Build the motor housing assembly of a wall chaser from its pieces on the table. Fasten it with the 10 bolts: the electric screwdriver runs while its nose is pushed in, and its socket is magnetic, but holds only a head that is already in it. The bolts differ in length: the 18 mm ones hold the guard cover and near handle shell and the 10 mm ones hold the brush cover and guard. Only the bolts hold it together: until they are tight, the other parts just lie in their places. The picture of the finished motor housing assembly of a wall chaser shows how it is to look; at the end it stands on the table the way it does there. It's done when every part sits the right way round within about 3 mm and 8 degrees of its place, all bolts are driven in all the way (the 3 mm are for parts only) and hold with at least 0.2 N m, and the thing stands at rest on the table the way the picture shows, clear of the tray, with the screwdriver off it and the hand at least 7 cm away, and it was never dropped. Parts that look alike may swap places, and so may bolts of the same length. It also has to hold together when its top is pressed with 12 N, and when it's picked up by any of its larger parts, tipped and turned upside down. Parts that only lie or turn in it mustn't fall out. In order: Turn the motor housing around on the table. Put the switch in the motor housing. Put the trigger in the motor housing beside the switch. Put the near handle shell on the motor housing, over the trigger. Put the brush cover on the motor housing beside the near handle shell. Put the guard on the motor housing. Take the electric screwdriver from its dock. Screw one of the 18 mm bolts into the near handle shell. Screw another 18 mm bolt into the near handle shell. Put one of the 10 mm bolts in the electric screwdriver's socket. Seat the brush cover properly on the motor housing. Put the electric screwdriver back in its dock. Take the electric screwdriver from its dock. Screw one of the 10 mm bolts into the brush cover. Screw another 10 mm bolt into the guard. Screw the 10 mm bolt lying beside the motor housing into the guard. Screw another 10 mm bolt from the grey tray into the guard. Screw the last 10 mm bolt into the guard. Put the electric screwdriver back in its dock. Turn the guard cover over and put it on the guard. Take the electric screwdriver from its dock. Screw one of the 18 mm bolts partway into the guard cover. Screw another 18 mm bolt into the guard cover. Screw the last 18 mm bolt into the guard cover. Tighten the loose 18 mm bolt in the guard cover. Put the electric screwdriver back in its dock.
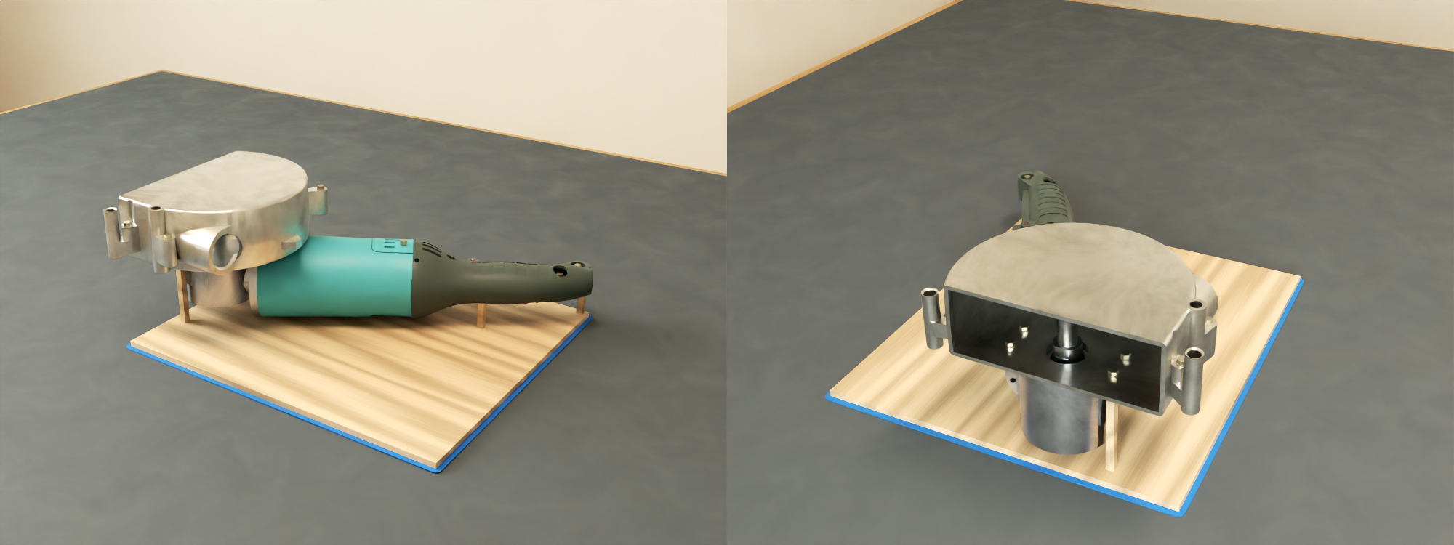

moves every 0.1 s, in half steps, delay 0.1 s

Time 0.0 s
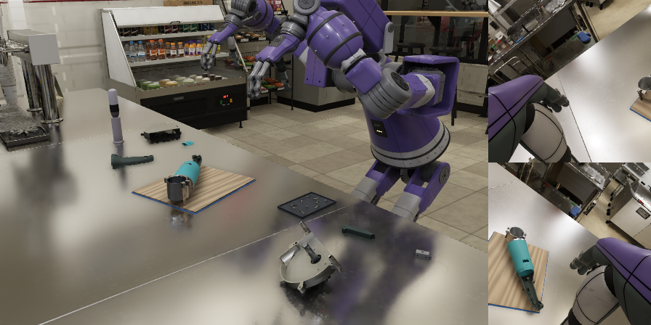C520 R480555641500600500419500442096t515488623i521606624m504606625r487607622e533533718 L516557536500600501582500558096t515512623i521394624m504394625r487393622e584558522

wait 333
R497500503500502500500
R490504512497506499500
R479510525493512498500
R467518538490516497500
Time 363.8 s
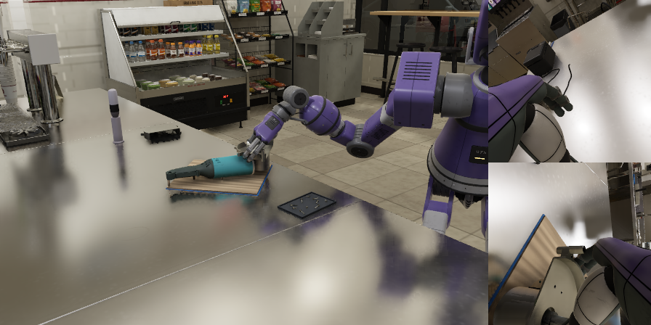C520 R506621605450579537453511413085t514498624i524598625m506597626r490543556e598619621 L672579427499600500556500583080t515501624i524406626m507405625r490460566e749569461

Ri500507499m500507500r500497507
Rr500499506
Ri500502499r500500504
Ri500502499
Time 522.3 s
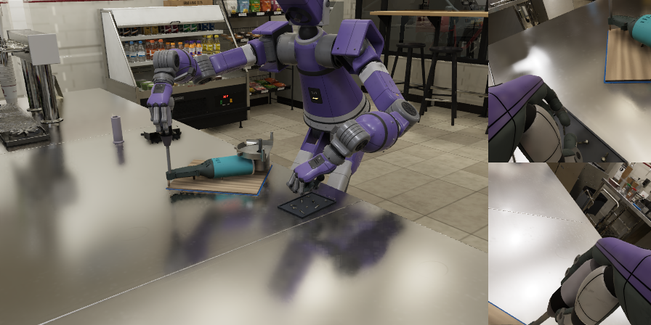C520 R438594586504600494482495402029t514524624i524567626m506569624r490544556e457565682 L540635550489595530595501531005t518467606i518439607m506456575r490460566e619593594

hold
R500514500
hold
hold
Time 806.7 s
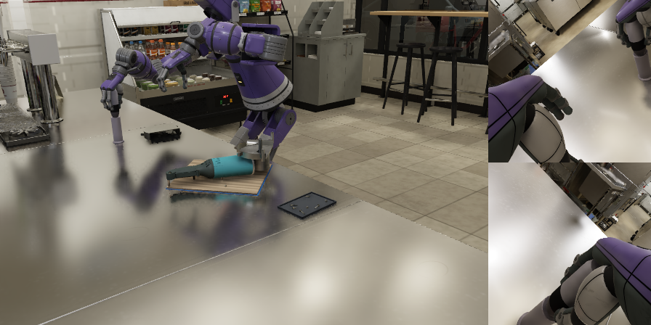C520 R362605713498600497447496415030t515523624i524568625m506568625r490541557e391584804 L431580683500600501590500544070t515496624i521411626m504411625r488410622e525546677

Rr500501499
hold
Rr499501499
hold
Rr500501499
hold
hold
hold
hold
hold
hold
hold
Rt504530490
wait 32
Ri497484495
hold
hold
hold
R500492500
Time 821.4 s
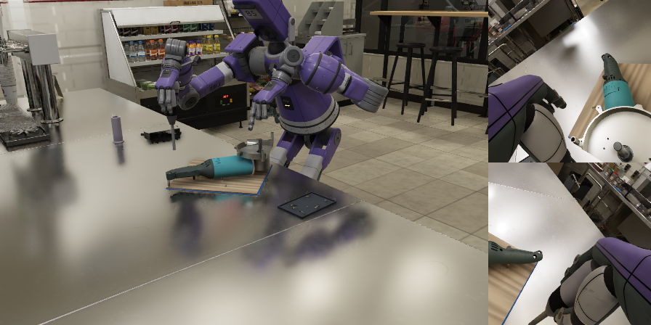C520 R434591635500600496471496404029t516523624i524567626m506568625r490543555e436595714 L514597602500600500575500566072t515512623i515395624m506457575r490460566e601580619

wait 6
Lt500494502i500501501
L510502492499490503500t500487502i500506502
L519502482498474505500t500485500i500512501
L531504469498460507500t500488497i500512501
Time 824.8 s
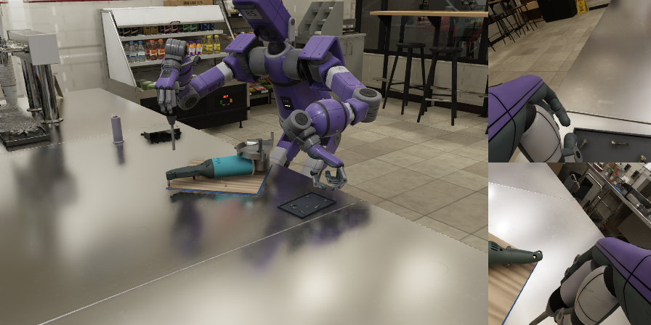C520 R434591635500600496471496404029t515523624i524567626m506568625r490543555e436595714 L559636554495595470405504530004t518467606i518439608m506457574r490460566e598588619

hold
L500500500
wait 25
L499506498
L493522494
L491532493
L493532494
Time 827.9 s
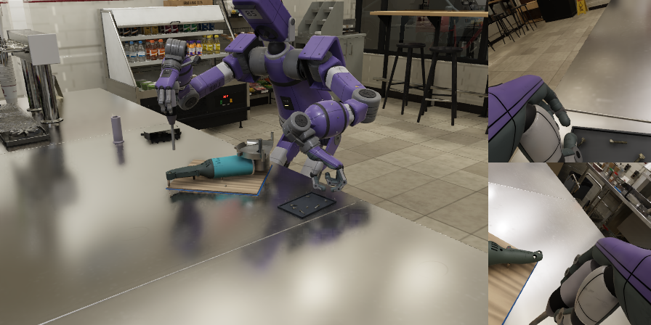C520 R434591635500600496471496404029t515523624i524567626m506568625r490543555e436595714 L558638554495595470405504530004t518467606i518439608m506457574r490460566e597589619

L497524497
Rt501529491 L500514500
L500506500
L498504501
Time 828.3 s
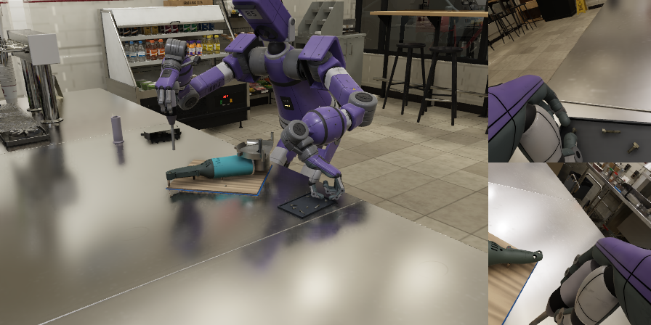C520 R434591635500600496471496404029t515523624i524567626m506568625r490543555e436595714 L557643553495595470405504530004t518467606i518439608m506457574r490460566e595591620

L497502499
Rt502530490
L500500500
hold
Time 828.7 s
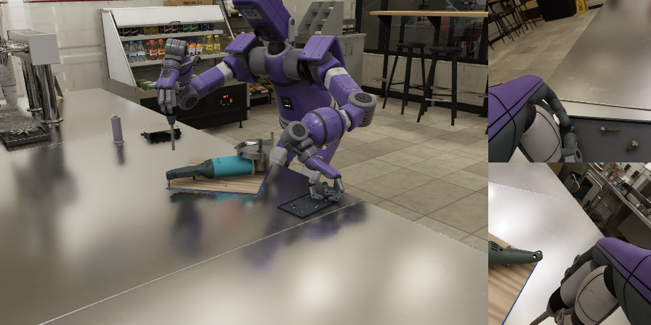C520 R434591635500600496471496404029t514523624i524567626m506568625r490543555e436595714 L557644553495595470405504530004t518467606i518439608m506457574r490460566e595592620

hold
Rt503530490
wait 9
Ri497484495
hold
hold
hold
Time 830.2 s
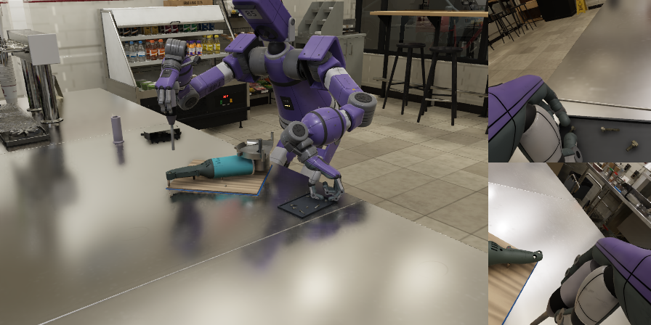C520 R434591635500600496471496404029t514523624i523567626m505567625r490543555e436595714 L557644553495595470405504530004t518467606i518439608m506457574r490460566e595592620

L500502500
hold
L500502500
hold
Lt499501500
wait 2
Rt504530490
hold
Rt503530490 Le495524508
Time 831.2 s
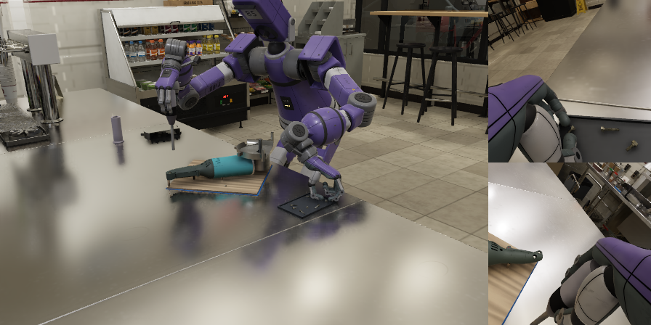C520 R434591635500600496471496404029t516523624i523567626m505567625r490543555e436595714 L557644553495595470405504530004t517467606i518439608m506457574r490460566e595592620

Lt500501501
Lt500499500i500502500
L502502499t500496500i501505500
hold
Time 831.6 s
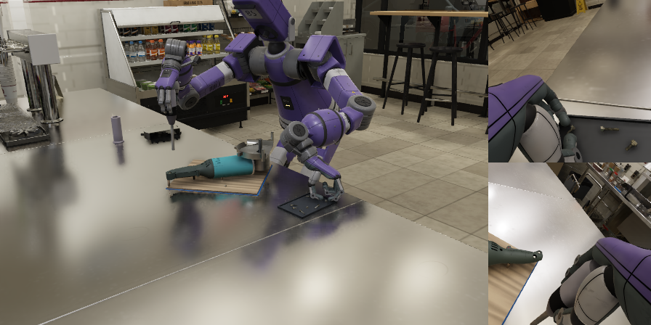C520 R434591635500600496471496404029t516523624i523567626m505567625r490543555e436595714 L557644553495595470405504530004t517467606i518440608m506457574r490460566e594595621

Rt501530490 Li501505500
Lt500498500i500505500
Li500505500
Lt500498500
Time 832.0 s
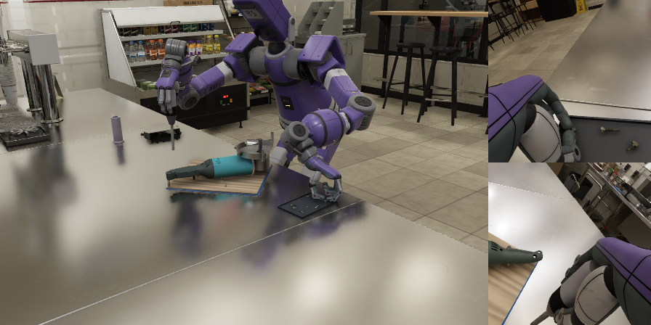C520 R434591635500600496471496404029t515523624i523567626m505567625r490543555e436595714 L557644553495595470405505530000t518463606i519446608m506457574r490460566e594595621

Lt500498500
Lt500496500
Lt500496500i500501500
Lt500500499i500502499
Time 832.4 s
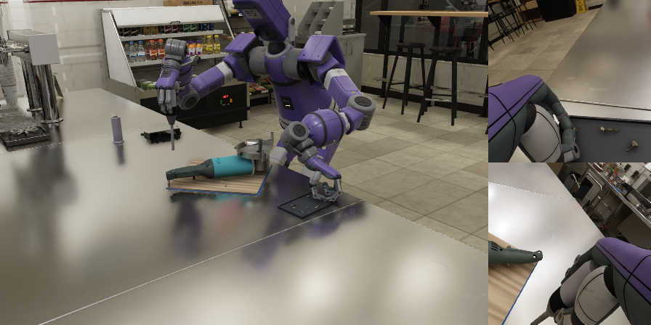C520 R434591635500600496471496404029t515523624i523567626m505567625r490543555e436595714 L557644553495595470405505530000t518460607i519447608m506457574r490460566e594595621

Lt501496497i502507496m500499498r500500498e493530511
Lt501491494i502511493m500500497r500500497
Lt501488493i502512492m500500497r500500497
Lt501488493i501511492m500500497r500500497
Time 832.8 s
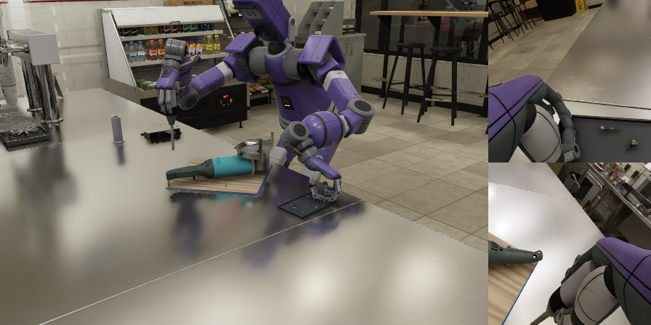C520 R434591635500600496471496404029t515523624i523567626m505567625r490543555e436595714 L557644553495595470405504530000t518461606i520448608m506457572r490460564e593598622

Lm500500497r500500497
Lm500500497r500500497
Lm500500497r500500497
Rm500487495 Lm500500497r500499497
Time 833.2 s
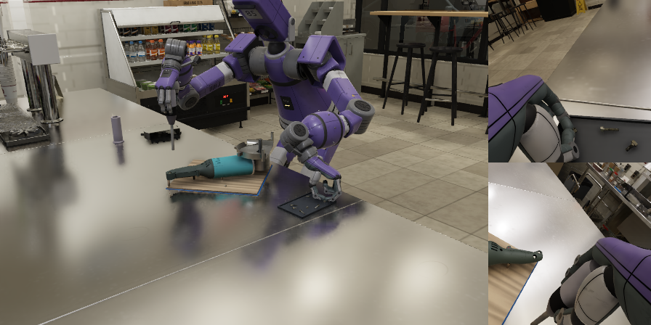C520 R434591635500600496471496404029t515523624i523567626m505567625r490543555e436595714 L557644553495595470405504530000t517461606i519448608m507457568r490460560e593598622

Lm500500497
Lm500500497r500499498
Lm500499498r500499498
Lm500499498
Lm500499499r500499499
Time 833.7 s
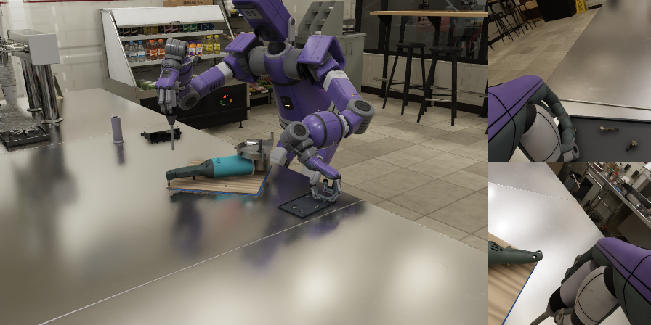C520 R434591635500600496471496404030t515523624i523567626m505567625r490543555e436595714 L557644553495595470405504530000t517461606i519448608m507456564r490458556e593598622

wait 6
Rt501530490
hold
hold
hold
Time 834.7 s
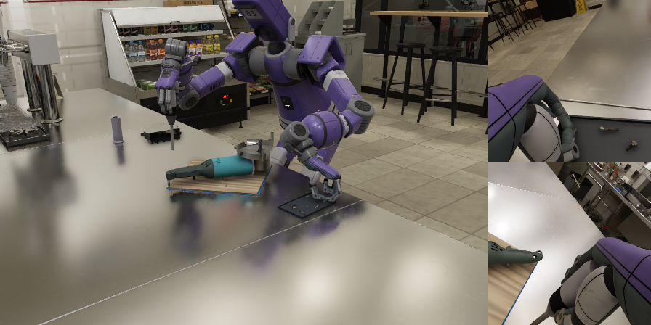C520 R434591635500600496471496404029t514523624i523567626m505567625r490543555e436595714 L557644553495595470405504530000t517461606i519448608m507455563r490457556e593598622

hold
Lt503488493
hold
hold
Rt503530491
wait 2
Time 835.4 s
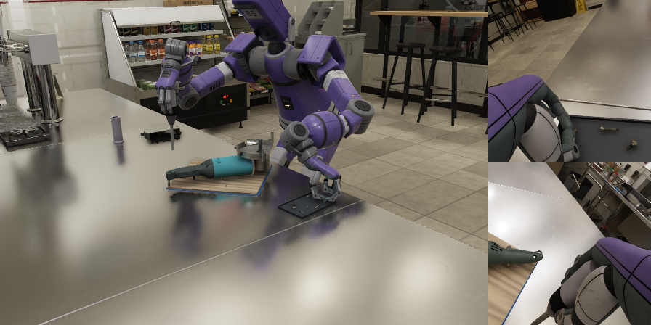C520 R434591635500600496471496404030t514523624i523567626m505567625r490543555e436595714 L557644553495595470405504530000t517461606i519448608m507455563r490457556e593598622

Rt503530490
hold
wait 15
R500496500 L500492500
R501492502501502496500 L500480500
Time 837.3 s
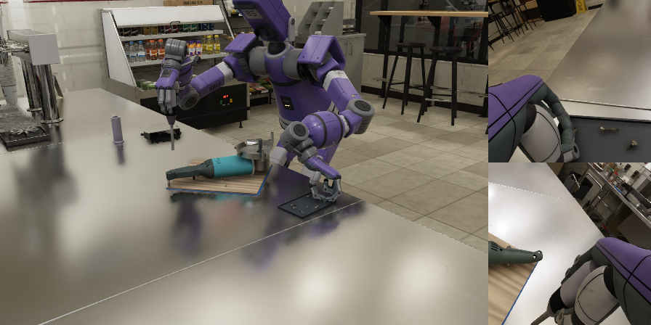C520 R434591635500600496471496404030t514523624i523567626m505567625r490543555e436595714 L557644553495595470405504530000t517461606i519448608m507455563r490457556e593598622

R501486504500504494500 L500458500
R501484504499506492500 L501434502
R501482504498508490500 L503412501
R499478504498508490500 L506400498
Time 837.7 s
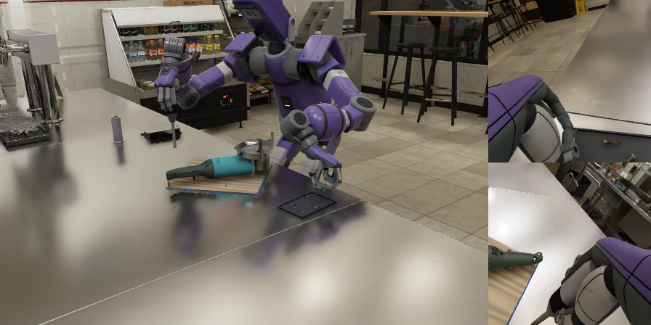C520 R435588636506600496466498406029t514523624i523567626m505567625r490543555e436594713 L557630553495595470405504530000t517461606i519448608m507455563r490457556e595594621

R499476504498508488500e492484501 L502394499e508442482
R500474506497510486500 L502392506501502502500e518406479
R501470508497510486500e488478507 L490400519503510508500e527406486
R501466508496510484500e483472511 L470412534506522515500e526432495
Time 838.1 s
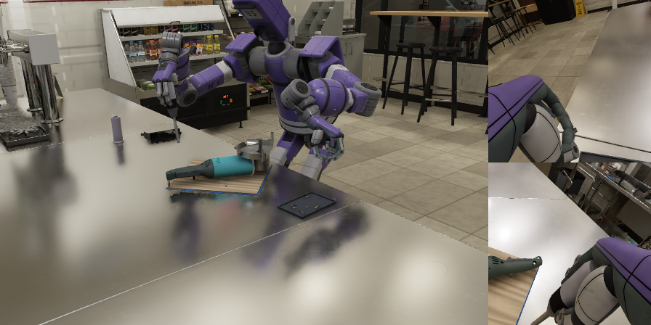C520 R435583637516598493460500408029t514523624i523567626m505567625r490543555e434590713 L556607554491595470406502533000t517461606i519448608m507455563r490457556e598577617

R501468508498512484500t504530490e481470513 L448442551508534523500
R498466507498512484500e483468513 L434470565510542528500
R500468506498512482500e486472514 L428490571513546529500
R500468506498512482500t503530490e486472514 L421496569512548532500
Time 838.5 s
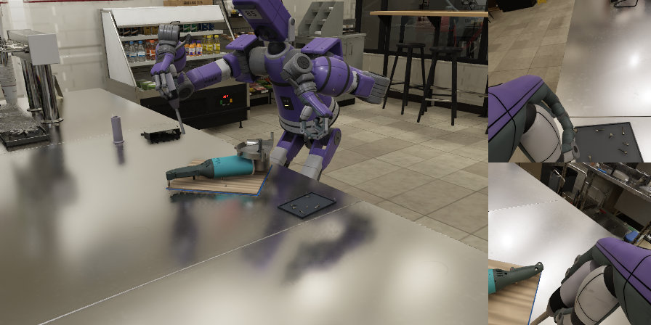C520 R436576638528595489452504412029t515523625i523567626m505567625r490543555e431584716 L542599568467593483421482559000t518461606i519448608m507455563r490457556e604573619

R500470506498510484500e487472516 L419498568512548532500
R501472508498512484500t502530490e487474517 L419502570512550532500
R501470508496512484500 L420500568512550534500
R501468508496512482500e491482510 L420500566512550534500
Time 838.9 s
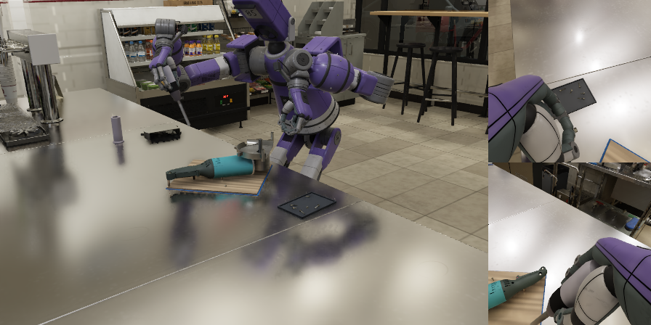C520 R436570640539591485445509417029t515523624i523567626m505567625r490543555e428578719 L524598584444582507453462580000t518461606i519449608m507455563r490457556e607574620

R502470506498510482500e490476514 L422500561512548532500e503512503
R500470506498512484500 L420500559512548534500
R503468508496512484500e495482508 L416502563512550534500
R505472507498510484500t503530490 L415508563511550534500
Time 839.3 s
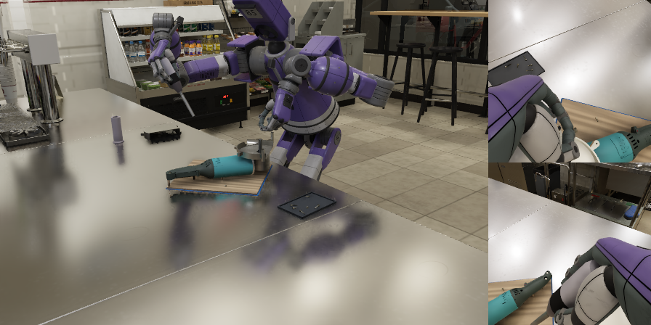C520 R437564641547586480440514421029t514523624i523567626m505567625r490543555e427575721 L508598596434568532489449585000t518461606i519449608m507455563r490457556e607576621

R504476505499508485500e495484508 L414508561511548534500
R506480504498508488500 L412508562512548534500
R507492502499506492500e496494508 L413506564512548534500e446542492
R509502497501504496500 L410506567511548534500
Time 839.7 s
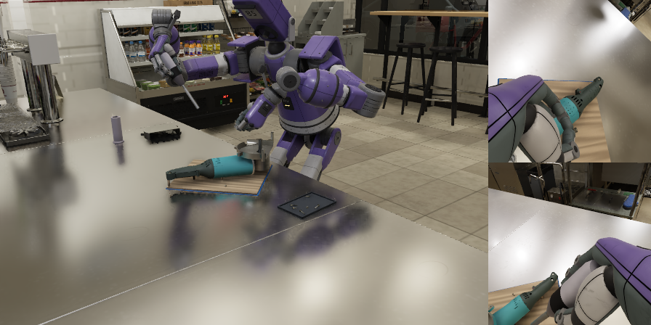C520 R439559642555580475437520425029t514523624i523567626m505568625r490543555e426572723 L487598613438546564537445575000t518460606i519449608m507455563r490457556e597586618

R507508495 L412504568510548533500
R505508496 L414504568512546532500
R504506499 L420504561510540528500
R504502499 L439504548508530523500
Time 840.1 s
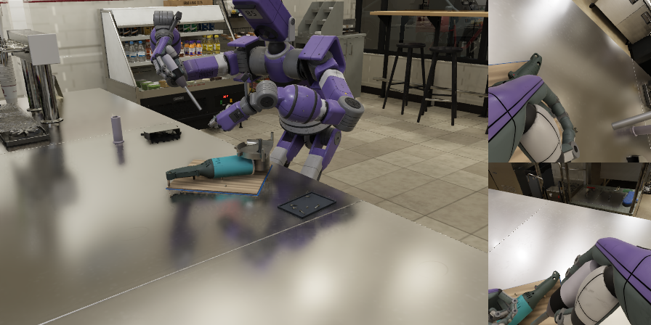C520 R440561641555580475436521426029t514523624i523567626m505568625r490543555e426573723 L471598626453529583568452555000t518460606i519449608m507455563r490457556e583595618

R502500499 L462500531506520515500
R502500499 L485500512
R503500501 L499500503
R503500501
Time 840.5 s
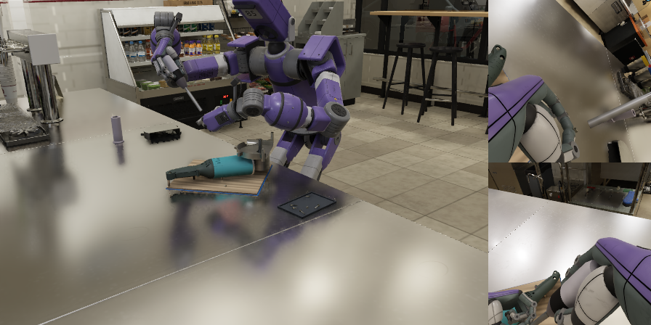C520 R441562641555580475436521426029t514523624i523567626m505568625r490543555e426574723 L465598632462523589578457545000t518460606i519449608m507455563r490457556e572600620

hold
hold
R500498500
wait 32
Rt504530490
hold
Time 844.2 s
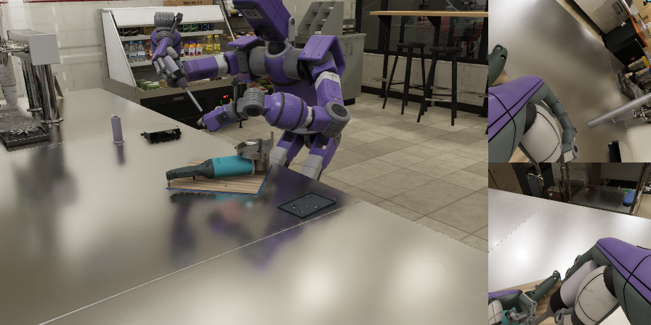C520 R441562640555580475437521426029t514523624i523567626m505568625r490543555e426574723 L465598632461523589578457545000t518460606i519449608m507455563r490457556e572600620

hold
Rt503530490m500487496
hold
hold
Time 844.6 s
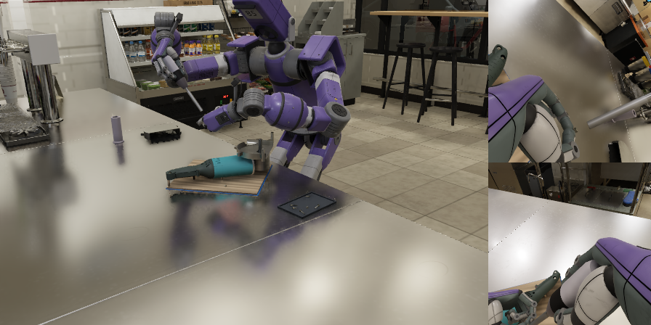C520 R441562640555580475437521426029t515523624i523567626m505568625r490543555e426574723 L465598632461523589578457545000t518460606i519449608m507455563r490457556e572600620

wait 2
R502498499
R505500496
R509502495m500487495
R509504495
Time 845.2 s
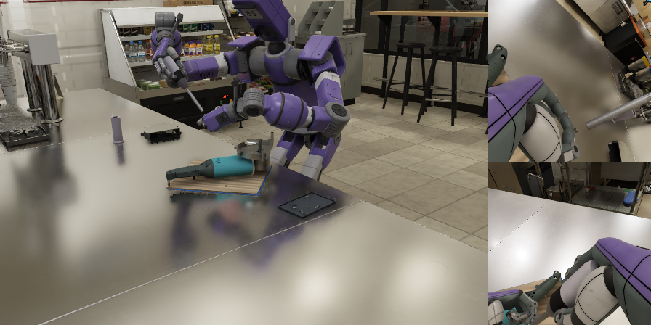C520 R442563640555580475437521426029t515523624i523567626m505568625r490543555e426574722 L465598632461523589578457545000t518460606i519449608m507455563r490457556e572600620

R508504497
R506502498 L500498500
R502502499
hold
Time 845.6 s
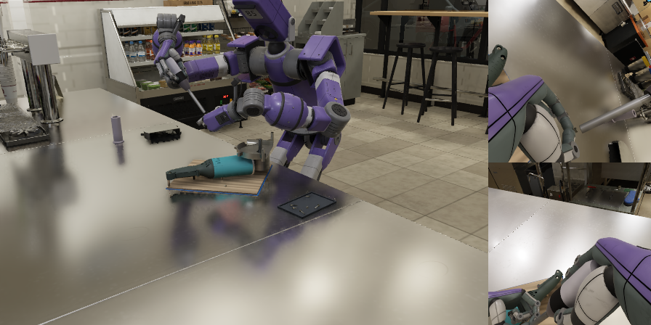C520 R443564639555580475437521425029t515523624i523567626m505568625r490543555e427575722 L465598632461523589578457545000t518460606i519449608m507455563r490457556e572600620

R500500500
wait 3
Rt502530490
hold
hold
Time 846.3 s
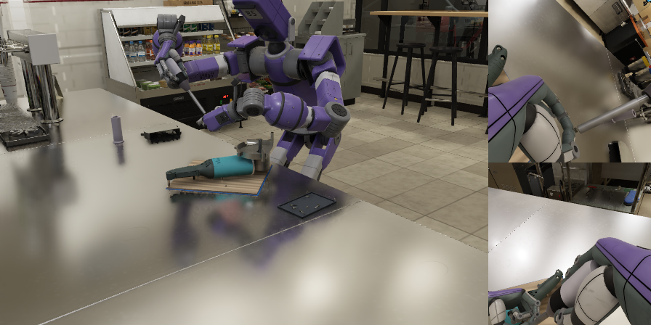C520 R443564639555580475437521426029t514523624i523567626m505568625r490543555e427575722 L465598632461523589578457545000t518460606i519449608m507455563r490457556e572600620

hold
hold
hold
hold
Rt503530490
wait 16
Rm501486494
hold
hold
